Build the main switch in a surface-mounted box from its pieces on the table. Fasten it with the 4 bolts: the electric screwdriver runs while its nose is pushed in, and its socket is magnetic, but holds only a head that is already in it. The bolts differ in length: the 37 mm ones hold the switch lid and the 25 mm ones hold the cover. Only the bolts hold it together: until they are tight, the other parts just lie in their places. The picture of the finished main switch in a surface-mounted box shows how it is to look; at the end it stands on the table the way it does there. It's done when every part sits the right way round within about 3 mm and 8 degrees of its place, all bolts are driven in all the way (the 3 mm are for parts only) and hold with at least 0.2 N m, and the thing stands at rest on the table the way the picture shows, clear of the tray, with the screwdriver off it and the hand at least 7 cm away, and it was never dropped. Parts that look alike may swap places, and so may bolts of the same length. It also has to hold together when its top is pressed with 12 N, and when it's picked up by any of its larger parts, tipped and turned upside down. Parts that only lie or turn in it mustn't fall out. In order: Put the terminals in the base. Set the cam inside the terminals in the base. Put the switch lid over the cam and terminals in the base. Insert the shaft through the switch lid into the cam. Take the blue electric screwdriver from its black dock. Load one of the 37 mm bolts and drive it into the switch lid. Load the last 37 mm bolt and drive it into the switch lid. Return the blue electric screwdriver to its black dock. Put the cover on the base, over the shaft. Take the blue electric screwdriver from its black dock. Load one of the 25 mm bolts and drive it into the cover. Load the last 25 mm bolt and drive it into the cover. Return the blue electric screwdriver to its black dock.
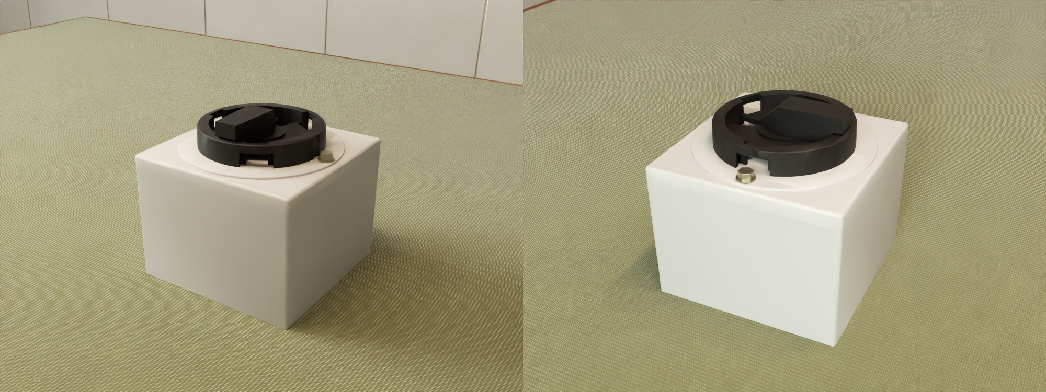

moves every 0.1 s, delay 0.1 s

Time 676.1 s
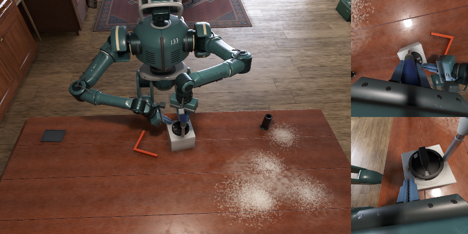C550 R496751458568572513521498402003e387707471 L511717436500600501407500537029e574669475

hold
L500506499
L501506499
L501507499
hold
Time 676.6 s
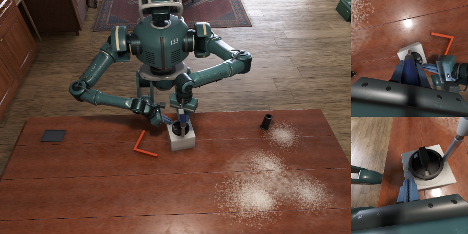C550 R496751458568572513521498402003e387707471 L511717436500600501407500537029e574669475

hold
L500506499
hold
hold
L501506499
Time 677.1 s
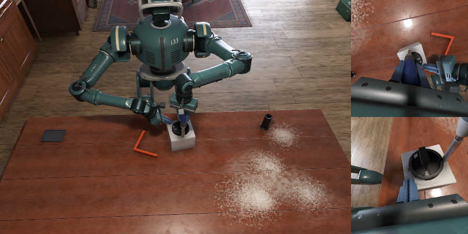C550 R496751458568572513521498402003e387707471 L511717436500600501407500537029e574669475

hold
hold
L500506499
hold
L500506499
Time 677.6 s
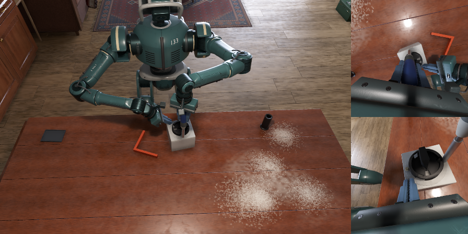C550 R496751458568572513521498402003e387707471 L511718436500600501407500537029e574669475

L501506499
L501507499
hold
hold
hold
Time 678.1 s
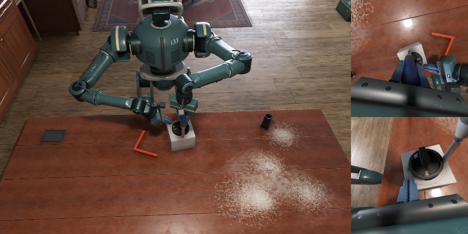C550 R496751458568572513521498402003e388707471 L511718436500600501407500537029e574670475

hold
L500506499
hold
hold
hold
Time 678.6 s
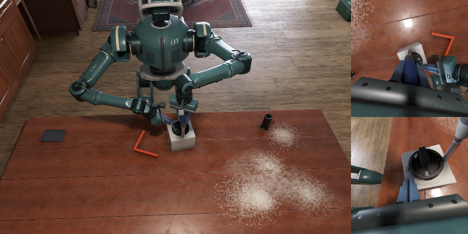C550 R496751458568572513521498402003e388707471 L511718436500600501407500537029e574670475

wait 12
L500503499
L501498499
L500492499
L500485499
L499476502
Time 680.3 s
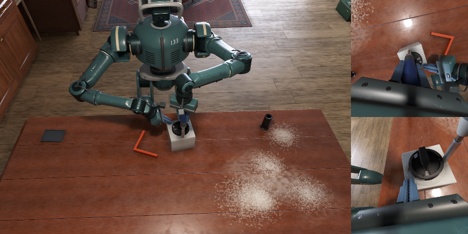C550 R496751458568572513521498402003e387707471 L511717436500600501407499537029e574669475

L499474507
L496481519
L493491535
L492498543
L491500544
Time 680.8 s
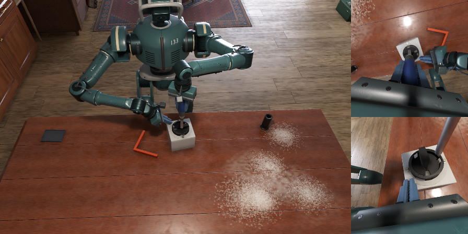C550 R496751458568572513521498402003e388707471 L509706445500600501407499537029e575664477

L493505535
L496512522e503499502
L498514511
L499512503
L500507499
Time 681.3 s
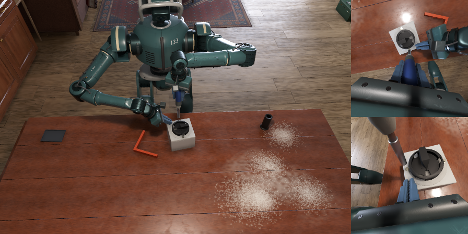C550 R496751458568572513521498402003e388707471 L505710462500600501407499537029e578663479

L500503499
hold
hold
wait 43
L500501498
L500503497
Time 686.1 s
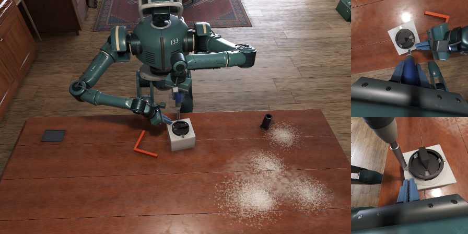C550 R496751457568572513521498402003e388707471 L505712462500600501407499537029e578664479

L501504498
L501505499
L501505499
L500505499
L500505499
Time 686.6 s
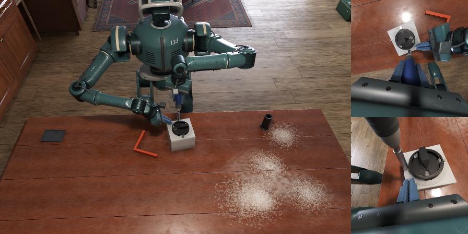C550 R496751457568572513521498402003e388707471 L505715462500600501407499537029e578665478

L500505499
L500504499
L500504499
L501506499
L501507499
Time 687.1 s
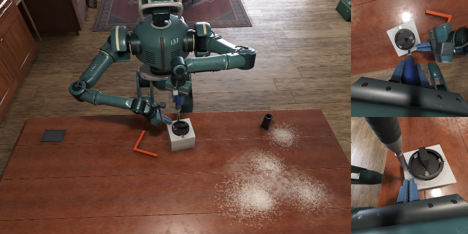C550 R496751458568572513521498402003e388707471 L505717462500600501407499537029e578666478

L500508499
L499509499
hold
hold
hold
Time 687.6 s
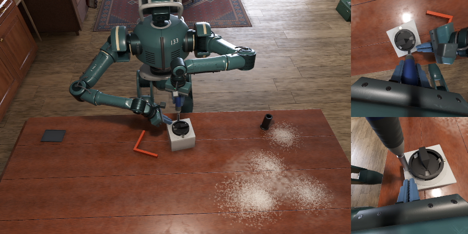C550 R496751458568572513521498402003e388707471 L505718461500600500407500536029e578667478

hold
hold
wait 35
L501501500
L501496500
L500489500
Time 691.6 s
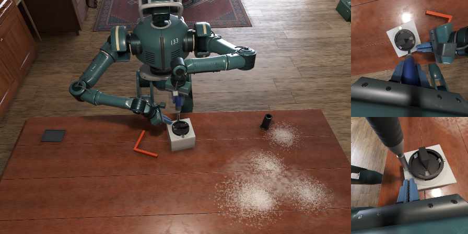C550 R496751458568572513521498402003e388707471 L505717461500600500407500537029e578667478

L500480500
L501472500
L503469499500499500500
R500508499 L516475499500494500500
R500503499 L533486501500487500500
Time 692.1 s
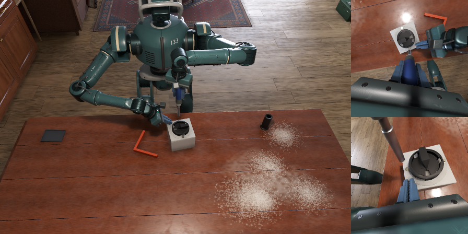C550 R496751457568572513521498402003e388707471 L506705462500600501406499535029e578662479

R499493500 L545494502500483500500
R498480499 L550499502500482500500
R491471498 L551501503501481499500e536506531
R481471496 L551502503501480499500
R473474494 L551502503500480500500
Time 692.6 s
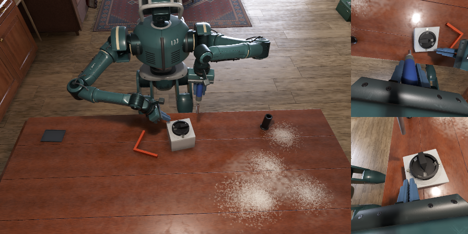C550 R493742457567573513520499402003e386703471 L532703463499600502400499502029e596663493

R468477493 L552501503500481500500
R468480493 L552501504500481499500
R471483494 L552501504500481499500
R477487496500500500500 L553501504500481499500
R486492498 L551502503500481500500
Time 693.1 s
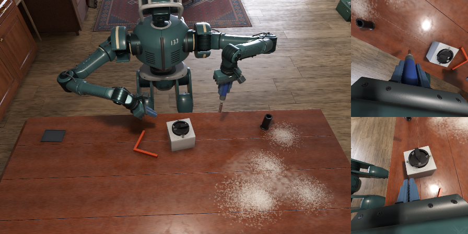C550 R476731453567573513520499402003e375697478 L560704465499600501406499466029e611670513

R493497498 L552502502500480500500e512509531
R498500499 L553502502500480499500
L552501503500481499500
L551501503500481500500
L552500503500481500500
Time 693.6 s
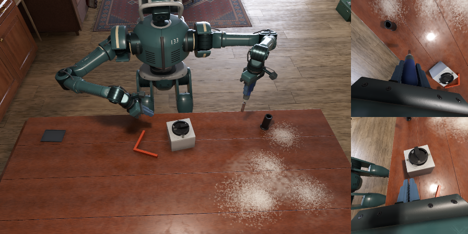C550 R474729452567573513520499402003e372696480 L589705467498600501425499434029e617676530

L551501503500481499500
L552501502500480499500
L551501502500481500500
L545507502500483500500
L535515502500487499500
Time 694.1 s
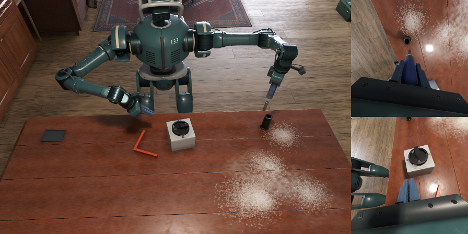C550 R474729452567573513520499402003e373696480 L617706468498600500454499411029e618680537

L521524500500492499500
L507530499
L501533499
L500534500
L499533500
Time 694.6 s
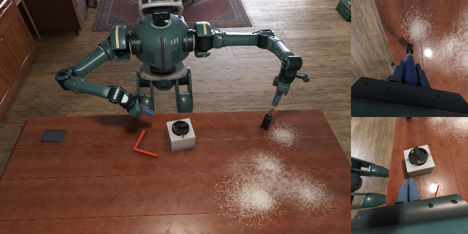C550 R474729452567573513520499402003e373696480 L625722469498600500463500407029e619682541

L499531500
L499524500
L499516501
L499508500
L500502500
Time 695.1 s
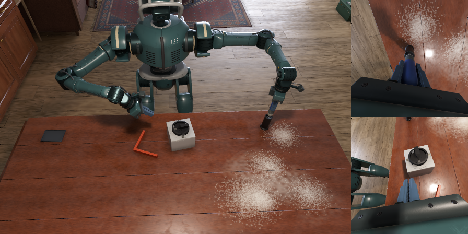C550 R474729452567573513520499402003e373696480 L625735469498600500463500407029e619684543

hold
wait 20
L500500500
L500502500
L499504500
L499505500
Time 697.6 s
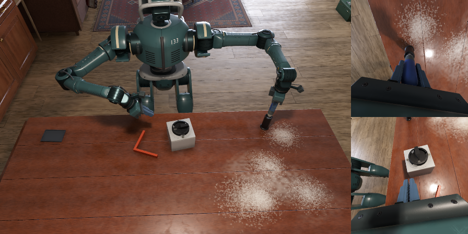C550 R474729452567573513520499402003e373696480 L625736469498600500463500407029e619684543

L500505500
L500505500
L500504500
L500504500
L500503500
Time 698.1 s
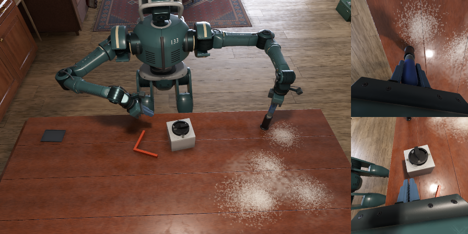C550 R474729452567573513520499402003e373696480 L625739469498600500463500407029e619684543

L500502500
hold
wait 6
R500500500500500500512 L500502500500500500517
hold
hold
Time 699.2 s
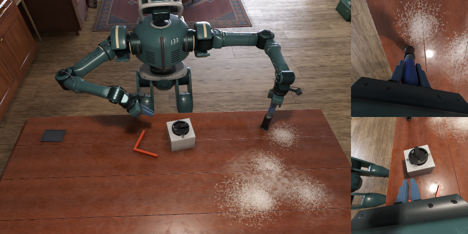C550 R474729452567573513520499402011e373696480 L625740469498600501463500407034e619685543

hold
R500500500500500500513 L500499500
L501496500
R500500499500500500518 L501492500
L500484500
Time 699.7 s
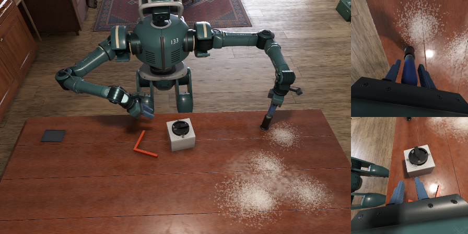C550 R474729452567573513520499402033e372696480 L625739469498600501463500407046e619684543

R500500500500500500513 L499476500
L499468500
L500464499
L500465499
L500472500
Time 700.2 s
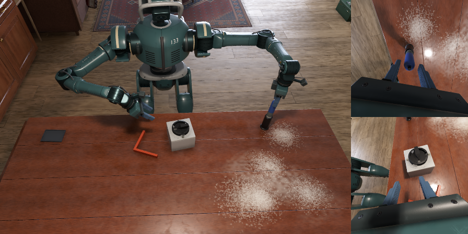C550 R474729452567573513520499402050e373696480 L625724469498600500463500407046e619683542

L500480500
L500488500
L500494500
hold
L500500500
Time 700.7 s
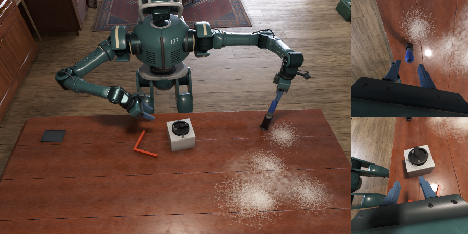C550 R474729452567573513520499402050e373696480 L625716469498600500463500407046e619682540

hold
hold
hold
hold
hold
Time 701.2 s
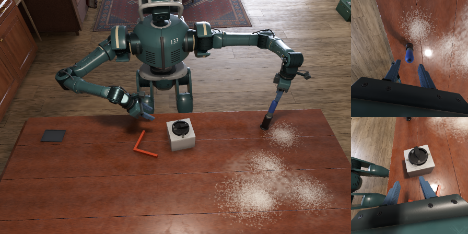C550 R474729452567573513520499402050e373696480 L625716469498600500463500407046e619682540

hold
hold
hold
hold
hold
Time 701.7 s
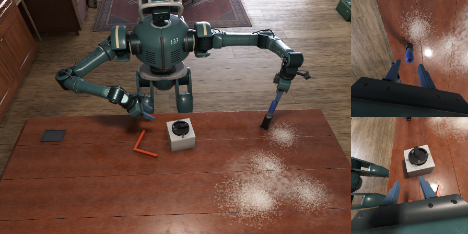C550 R474729452567573513520499402050e373696480 L625716469498600500463500407046e619682540

done
